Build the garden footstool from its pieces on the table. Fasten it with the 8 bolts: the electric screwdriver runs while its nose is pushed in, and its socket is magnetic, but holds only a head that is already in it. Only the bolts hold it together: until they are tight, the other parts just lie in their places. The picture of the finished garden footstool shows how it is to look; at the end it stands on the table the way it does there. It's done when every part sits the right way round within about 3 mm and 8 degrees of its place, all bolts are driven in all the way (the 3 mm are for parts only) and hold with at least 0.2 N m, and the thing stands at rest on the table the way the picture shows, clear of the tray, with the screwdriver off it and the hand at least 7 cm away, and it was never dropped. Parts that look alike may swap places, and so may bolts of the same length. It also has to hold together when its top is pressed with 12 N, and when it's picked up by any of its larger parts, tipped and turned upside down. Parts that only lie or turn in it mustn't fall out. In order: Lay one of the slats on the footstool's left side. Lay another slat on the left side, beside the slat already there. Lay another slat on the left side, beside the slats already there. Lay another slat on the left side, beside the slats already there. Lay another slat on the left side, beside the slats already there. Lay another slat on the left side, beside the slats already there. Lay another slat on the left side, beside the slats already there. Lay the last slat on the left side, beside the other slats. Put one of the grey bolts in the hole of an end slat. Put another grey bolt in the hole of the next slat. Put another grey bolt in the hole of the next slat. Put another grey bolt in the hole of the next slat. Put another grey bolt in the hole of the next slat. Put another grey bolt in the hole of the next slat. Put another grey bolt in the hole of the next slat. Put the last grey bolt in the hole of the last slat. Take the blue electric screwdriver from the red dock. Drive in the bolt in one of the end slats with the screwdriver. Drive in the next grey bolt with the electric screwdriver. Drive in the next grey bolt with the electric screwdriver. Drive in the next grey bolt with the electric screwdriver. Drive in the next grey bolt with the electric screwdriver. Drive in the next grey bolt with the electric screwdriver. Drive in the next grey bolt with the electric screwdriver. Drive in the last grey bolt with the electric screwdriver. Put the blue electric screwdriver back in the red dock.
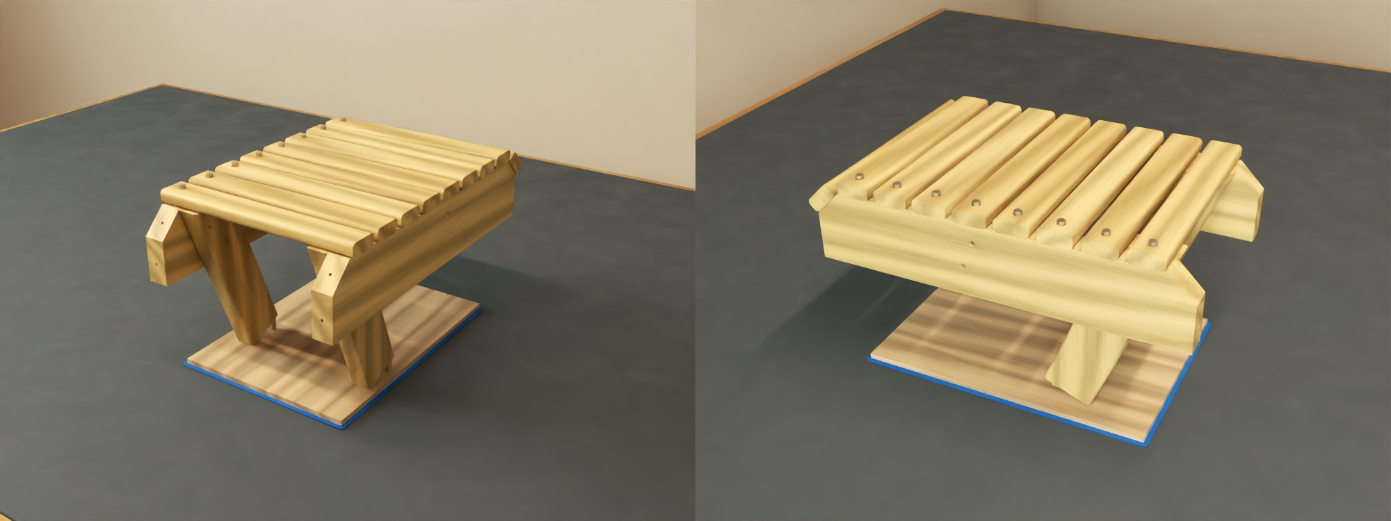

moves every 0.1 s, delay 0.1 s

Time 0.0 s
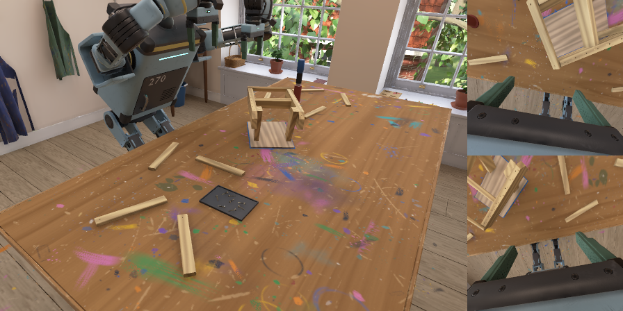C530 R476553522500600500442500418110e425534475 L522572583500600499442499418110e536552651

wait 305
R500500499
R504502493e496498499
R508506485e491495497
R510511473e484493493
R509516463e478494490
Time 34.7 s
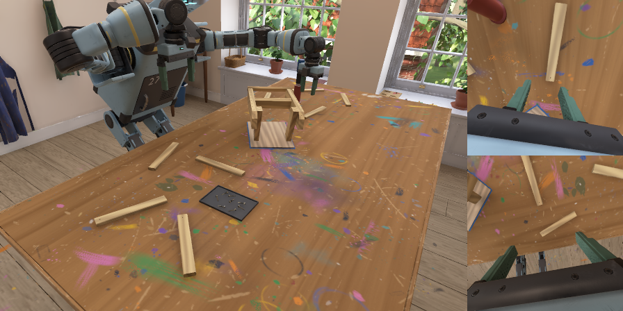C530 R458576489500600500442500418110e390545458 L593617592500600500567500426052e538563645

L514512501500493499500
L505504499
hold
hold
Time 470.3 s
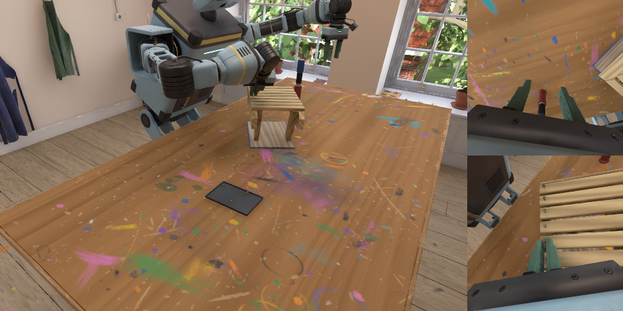C530 R521596532488578562599502517006e463561458 L614576602500600499409499458052e577543666

R500501500
R500501500
R500502500
R501502500
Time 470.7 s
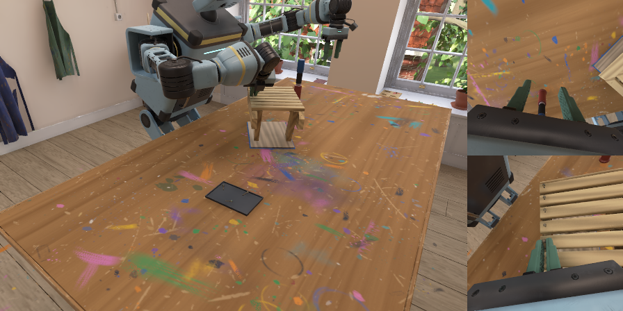C530 R521597532488578562599502516006e463562458 L614576602500600499409499458052e577543666

R501502499
R500502499
R500503500
hold
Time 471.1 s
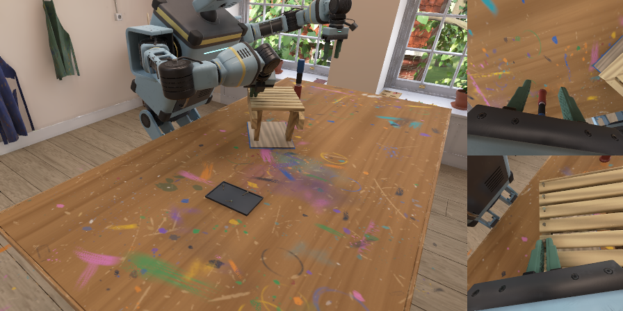C530 R521598532488578562599502517006e463562458 L614576602500600499409499458052e577543666

hold
hold
hold
hold
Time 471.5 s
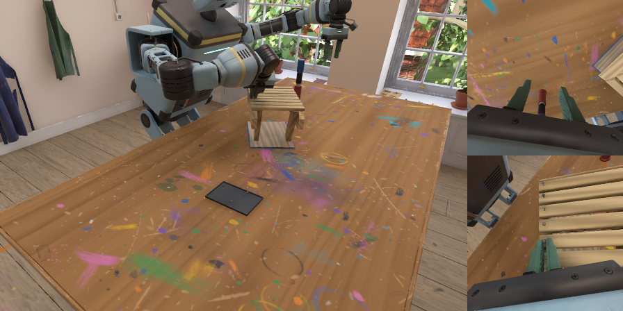C530 R522598532488578562599502517006e463562458 L614576602500600499409499458052e577543666

hold
hold
R500500500500500500515
R500500500500500500509
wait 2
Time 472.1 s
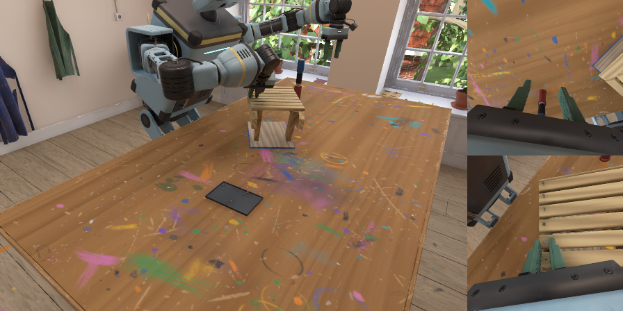C530 R522598532488578562599502517015e463562458 L614576602500600499409499458052e577543666

hold
R500498500
R500496500
R500493500
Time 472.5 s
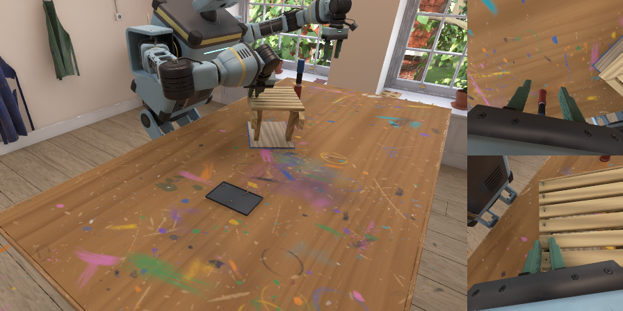C530 R522597532488578562599502517015e463562458 L614576602500600499409499458052e577543666

R500491500
R499491500
R499492500
hold
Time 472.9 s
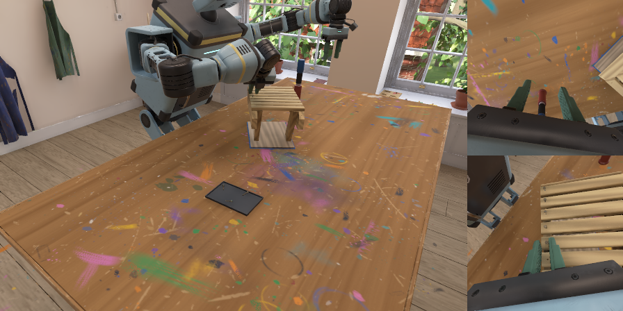C530 R521594532488578562599502517015e463560458 L614576602500600499409499458052e577543666

hold
hold
hold
hold
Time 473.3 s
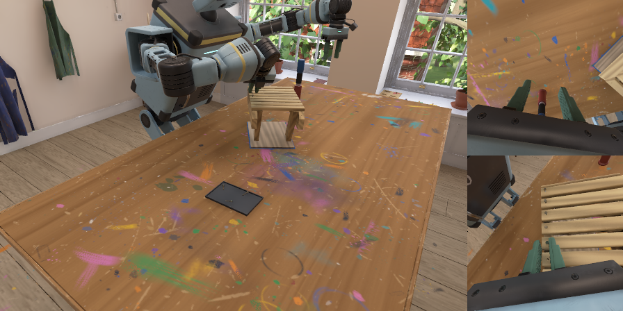C530 R521593532488578562599502517015e463560458 L614576602500600499409499458052e577543666

hold
hold
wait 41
R500497499
R500488498499501500500
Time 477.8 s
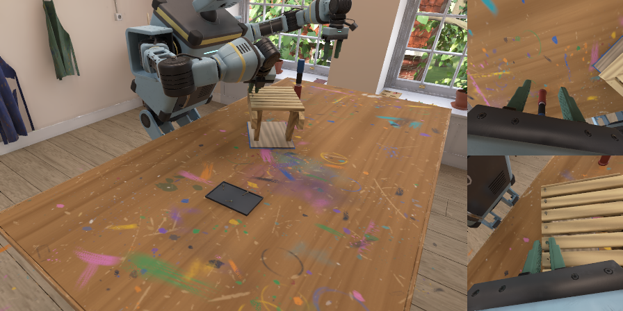C530 R521593532488578562599502517015e463560458 L614576602500600499409499458052e577543666

R499478496499502501529
R498469492498504503500
R498462488496506505500
R497456486495508506500
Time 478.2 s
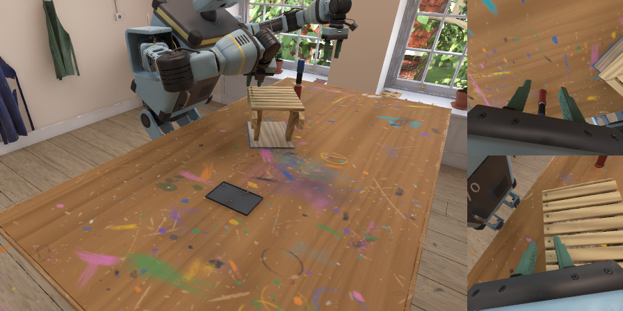C530 R521582529488579560599506512044e462552458 L614576602500600499409499458052e577543666

R496454483495509506500
R495455480495510506500
R495457476494510506500
R495462470494511506500
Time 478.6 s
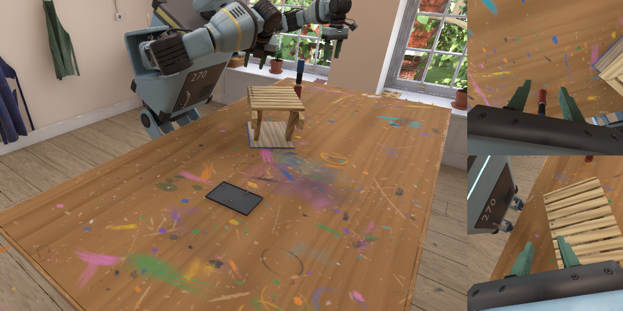C530 R519563521489583555599515497044e459540458 L614576602500600499409499458052e577543666

R494468464494512507500
R492475459493512507500
R491480456493513506500
R492486453493513506500
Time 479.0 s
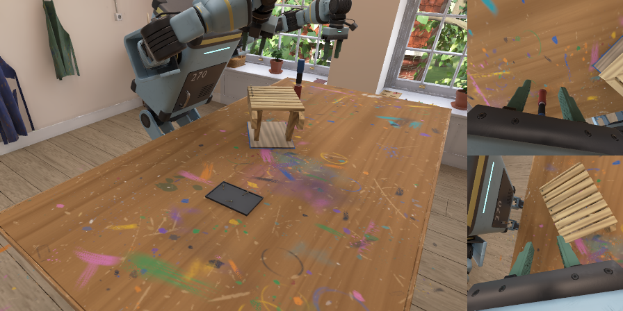C530 R516549504491587549595523477044e453534458 L614576602500600499409499458052e577543666

R494492451493513506500e487488500
R494496450493514506500e486485502
R493498449492515506500
R492501449492515506500e489490502
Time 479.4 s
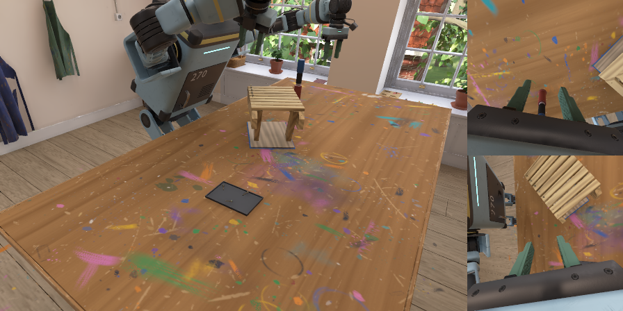C530 R513546483492591542585528455044e448529459 L614576602500600499409499458052e577544666

R492503450493515505500e488485503
R491506451493515505500e489487503
R491511451492515504500
R492518453492516504500e495501499
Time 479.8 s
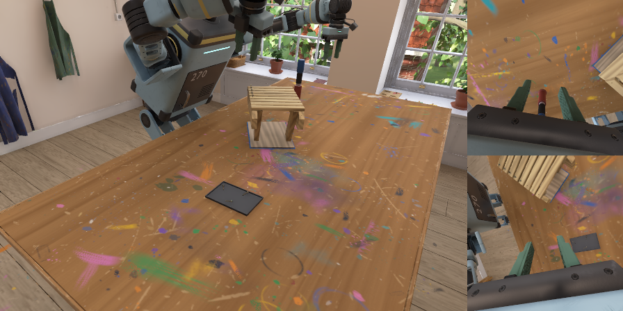C530 R509547461494594534570528435044e443525459 L613575602500600499409499458052e577543666

R494524456492516504500
R494530460493516504500
R495536464493516503500
R495541469493515503500
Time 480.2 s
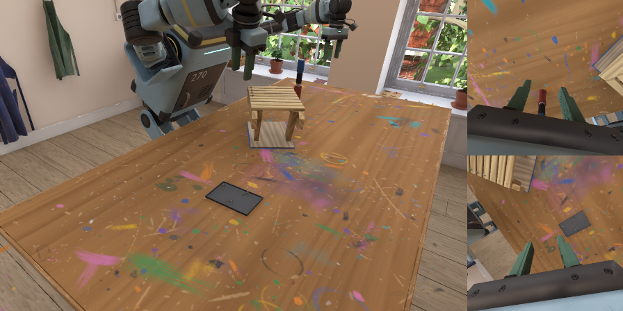C530 R507559443495597525550524417044e441529457 L614576602500600499409499458052e577543666

R496543474493515502500
R497546480493515502500
R498548486494515501500
R499549489494515501500
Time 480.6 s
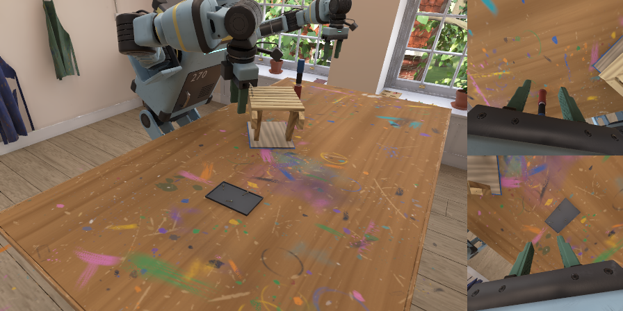C530 R505578432497599516529517406044e437536454 L614576602500600499409499458052e577543666

R500549489494515501500
R500548489495514500500
R500547489495513500500
R499547489495513500500
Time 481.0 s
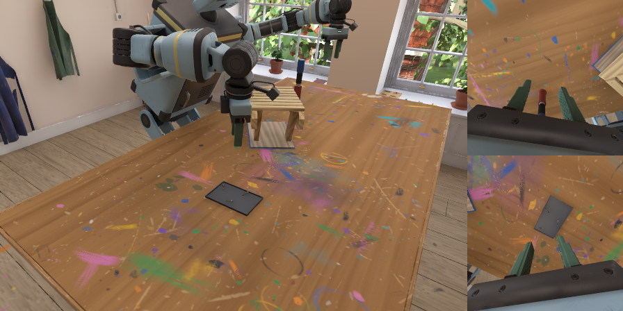C530 R505600427499600509507509401044e435544452 L614576602500600499409499458052e577543666

R499548490495512500500
R499548491496512500500
R500546492496511499500
R499541493497509499500e505509499
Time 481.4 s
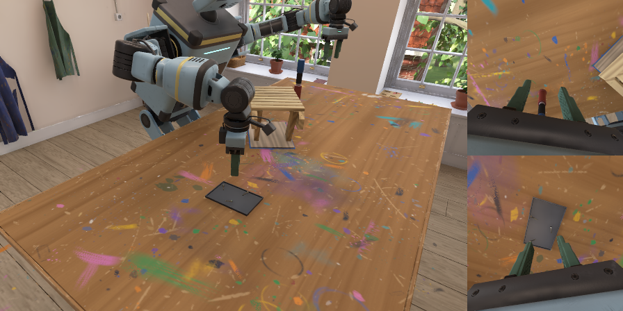C530 R505620423499600503488503401044e436551451 L614576602500600499409499458052e577543666

R498536494497506499500e509500501
R498527496498503499500 Le500500500
R499520498e504505500
R498512500 Le501505499
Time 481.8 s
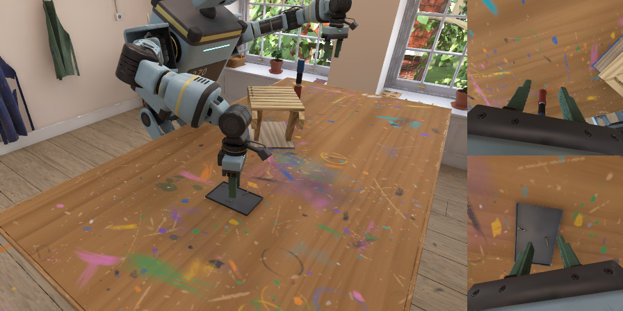C530 R504636421500600500481500402044e438554451 L614576602500600499409499458052e577543666

R502498499
hold
hold
hold
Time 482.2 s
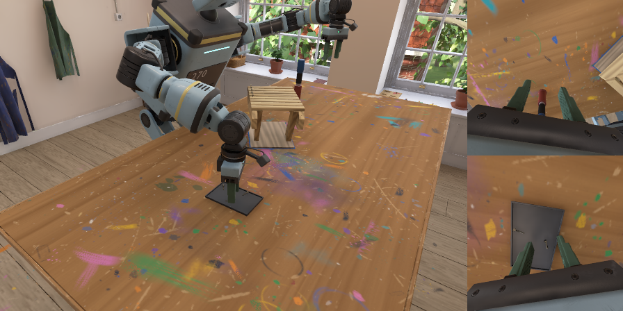C530 R504636421501600499481500402044e438554451 L614576602500600499409499458052e577543666

hold
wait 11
R500500500500501500468
hold
hold
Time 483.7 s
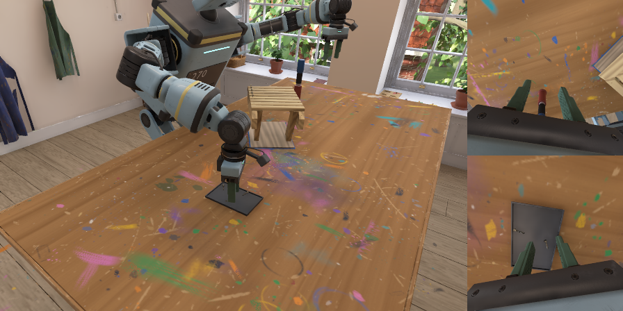C530 R504636421501600500480500402026e438554451 L614576602500600499409499458052e577543666

hold
hold
R500502500500499500500
R500505500500498500500
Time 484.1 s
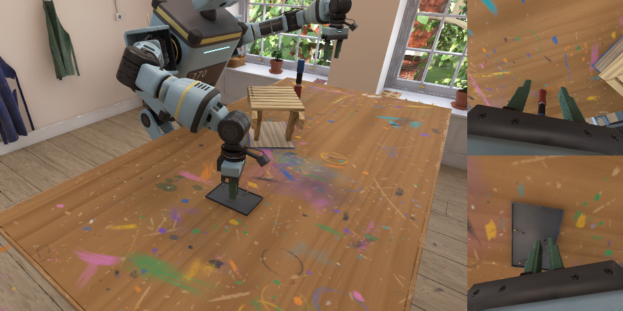C530 R504637421501600500480500402012e438554451 L614576602500600499409499458052e577543666

R500506500
R500506500
R499506500
R499506501
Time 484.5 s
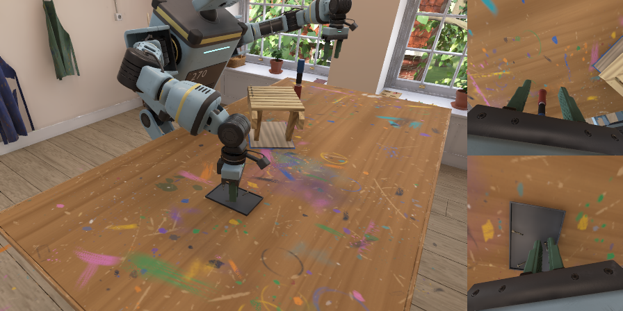C530 R504639421501600500482500402012e439555451 L614576602500600499409499458052e577543666

R500505500
R500504500
R500503500
R500504500
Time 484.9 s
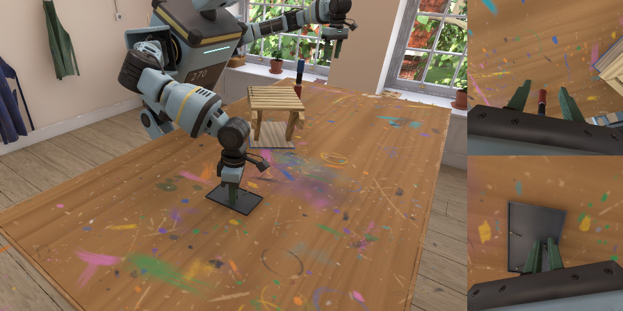C530 R504641421501600500482500402012e439556451 L614576602500600499409499458052e577543666

R500504500
R500504500
R500503500
R500500500
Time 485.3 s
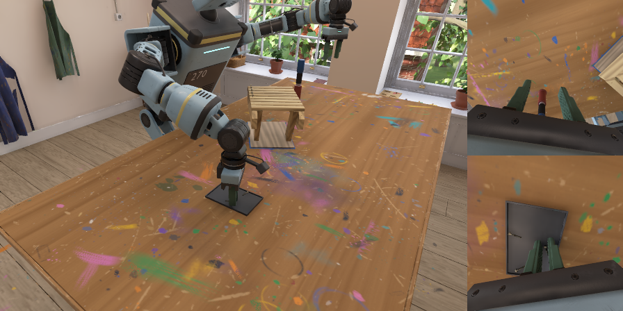C530 R504642421501600500482500402013e439557451 L614576602500600499409499458052e577543666

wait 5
R500500500500500500488
hold
hold
hold
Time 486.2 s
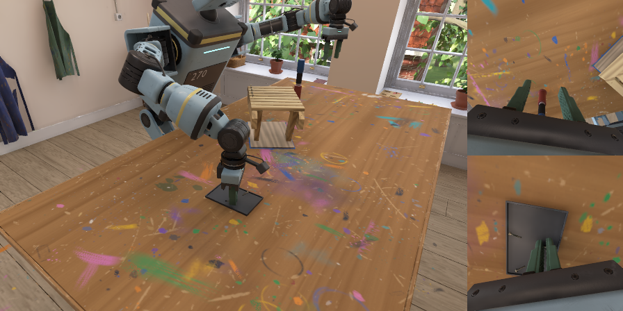C530 R504642421501600499482500402006e439557451 L614576602500600499409499458052e577543666

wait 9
R500498500
R500496500
R500495500
R500495500500498500500
R500497501500492500500
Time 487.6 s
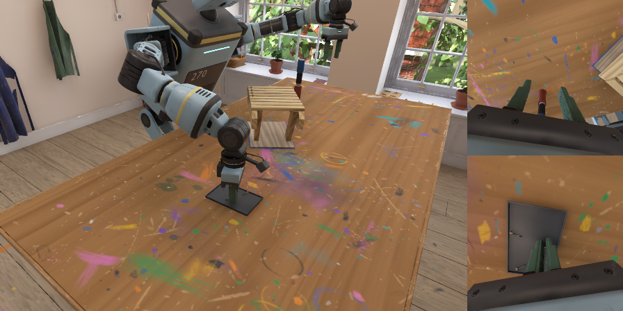C530 R504641421501600499482500402006e439556451 L614576602500600499409499458052e577543666

R500498501500486500500
R500499502500484500500
R500500502500483500500
R500501501500483501500
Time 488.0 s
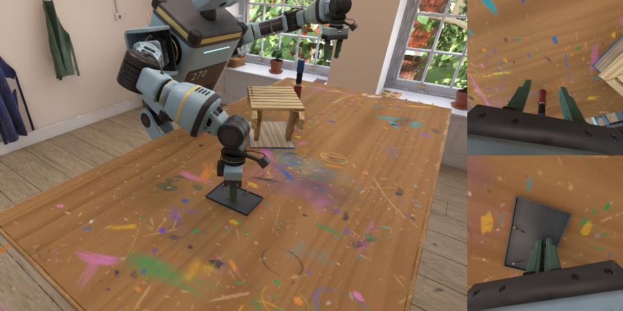C530 R504640421501600500502499400006e438556451 L614576602500600499409499458052e577543666

R500500501500483501500
R501500502500483500500
R500501502500485500500
R500503501500492500500
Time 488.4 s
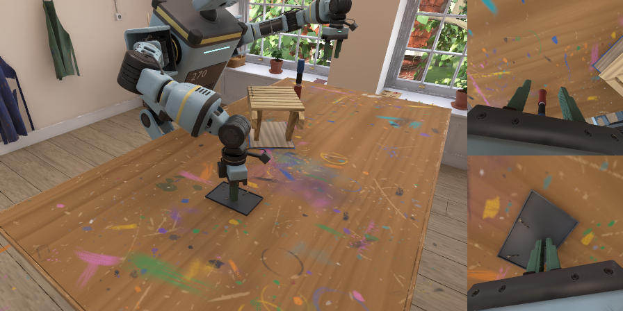C530 R504640422500600499528499404006e438556451 L614576602500600499409499458052e577543666

R500504500
R501504500
R501504500
R500503500
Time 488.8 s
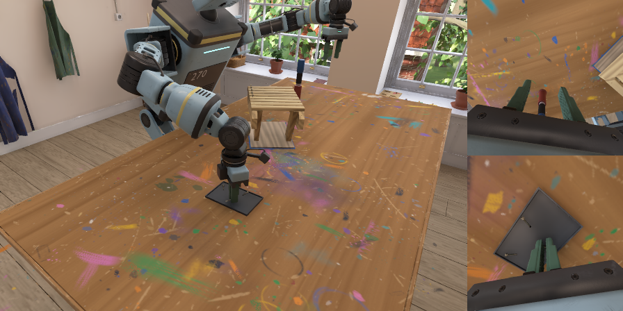C530 R504642422500600499532499405006e439557451 L614576602500600499409499458052e577543666

hold
R499501500
R499501500500499500514
R500500500500499500508
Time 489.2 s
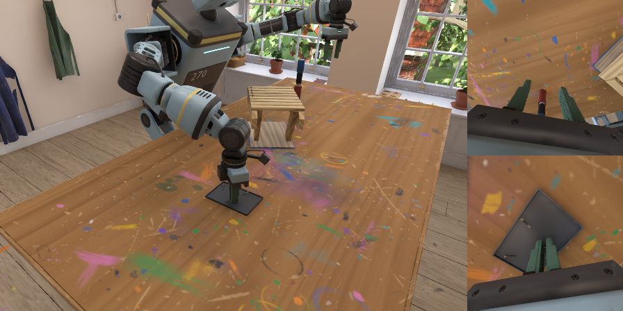C530 R504642422500600499532499405007e438557451 L614576602500600499409499458052e577543666

hold
R500500500
hold
hold
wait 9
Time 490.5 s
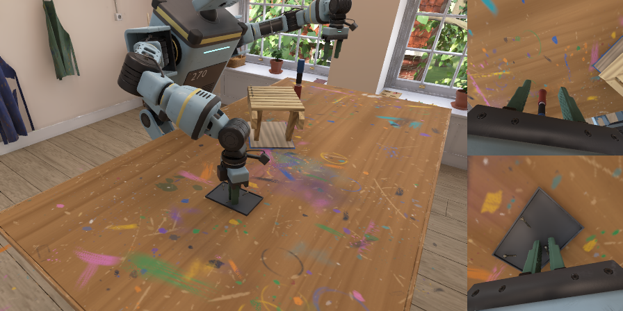C530 R504642422500600499533499405014e438558451 L614576602500600499409499458052e577543666

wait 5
R500498500500500501500
R500491500499501503500
R499486500497501509500
R497487499494500519500
R495490498491500527516
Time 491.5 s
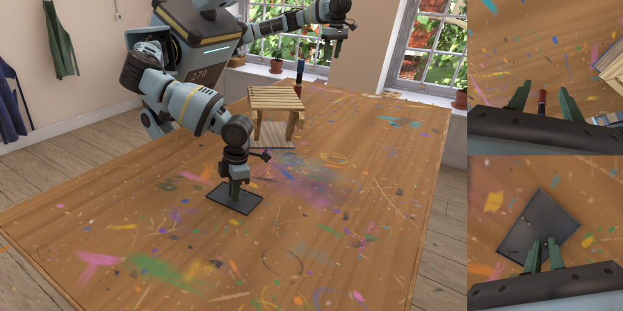C530 R503638422490599496532500405014e445555452 L613575602500600499409500458052e577543666

R495491498490500530500e551506514
R496491498490500531500
R496493499490500531500
R498497500491500528500
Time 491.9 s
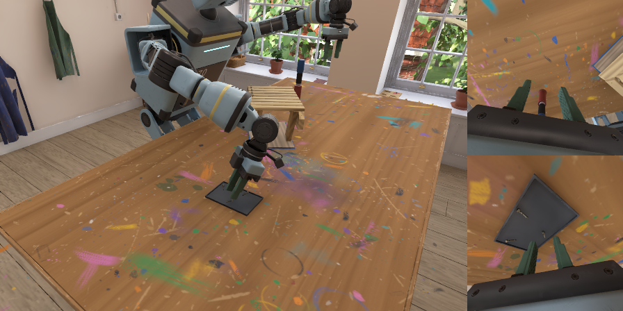C530 R501634421449584483532500405030e467559460 L613576602500600499409500458052e577543666

R500505501495500516500
R500512501
hold
R500503500
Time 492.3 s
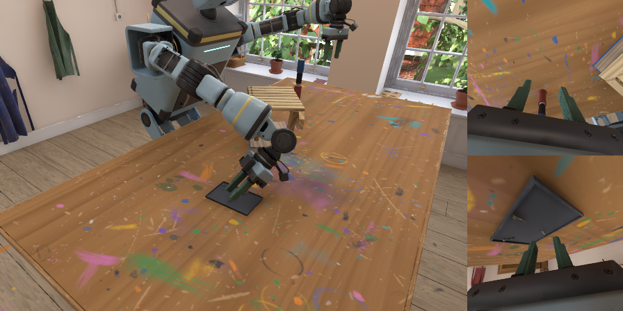C530 R501637421433571478532500405030e475565465 L614576602500600499409499458052e577543666

hold
hold
hold
hold
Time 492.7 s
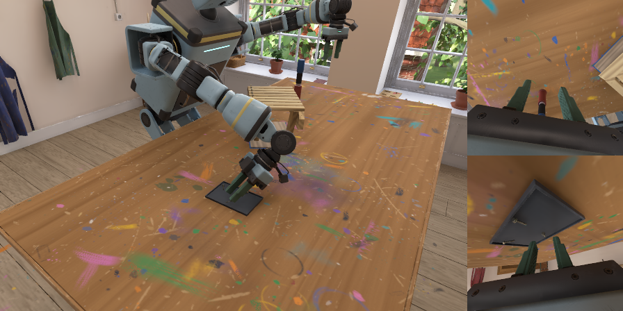C530 R501637421434571478532500405030e475566465 L614576602500600499409499458052e577543666

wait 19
R500500500500500501484
hold
hold
hold
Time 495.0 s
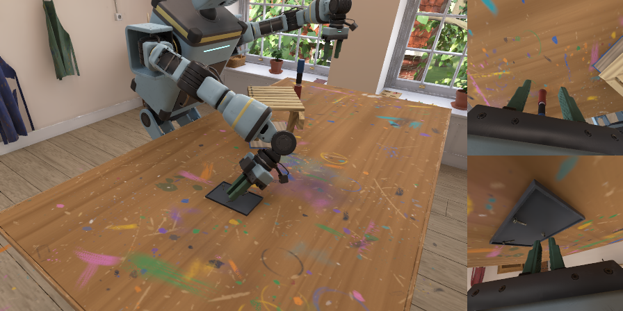C530 R501637421433571478532501405014e476566466 L614576602500600499409499458052e577543666

hold
R501502500499499500500
R501503499
R500504500500499500500
R500504500
